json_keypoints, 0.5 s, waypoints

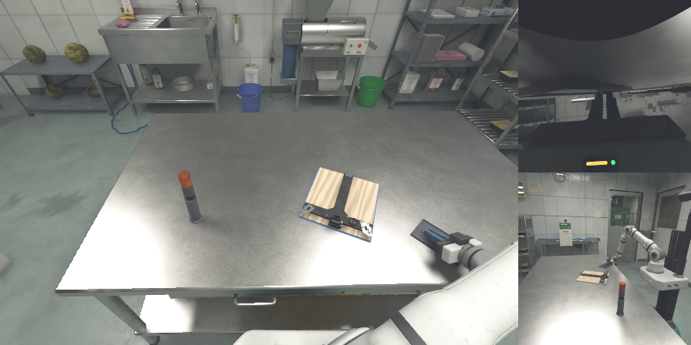R 474 -413 18, 86 21 -46, -24 97 0, 6. Base. Head 0 43. Camera 6 150 731, 73 1 -69, 1 -100 0
{"arm": {"points": [370.6, -438.2, 73.5, 477.0, -425.7, 17.9, 470.8, -400.3, 17.9]}, "base": [0.0, 0.0, 0.000], "head": [0.008, 0.756]}

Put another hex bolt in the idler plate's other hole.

{"arm": {"points": [396.3, -387.9, 126.5, 491.7, -376.4, 53.5, 485.6, -353.5, 53.1]}, "base": [-0.1, 0.0, 0.000]}
